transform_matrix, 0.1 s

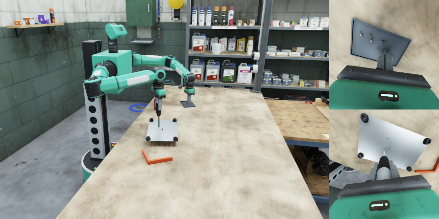R 512 -450 178, 0 0 -100, 62 -79 0, 31. L 632 176 15, 0 0 -100, -50 86 0, 2. Base. Camera 853 -1918 720, -19 92 -35, 98 20 0
right matrix: 0.788 0.616 -0.004 0.512 0.616 -0.788 -0.001 -0.450 -0.003 -0.002 -1.000 0.178; gripper: 0.031
left matrix: -0.865 -0.502 0.000 0.632 -0.502 0.865 0.000 0.176 0.000 0.000 -1.000 0.015; gripper: 0.002
base: 0.000 0.000 0.000

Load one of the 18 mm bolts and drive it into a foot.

right matrix: 0.787 0.616 -0.001 0.512 0.616 -0.787 -0.002 -0.447 -0.002 0.001 -1.000 0.177; gripper: 0.021
left matrix: -0.865 -0.502 0.000 0.632 -0.502 0.865 -0.001 0.176 0.001 -0.001 -1.000 0.013; gripper: 0.000
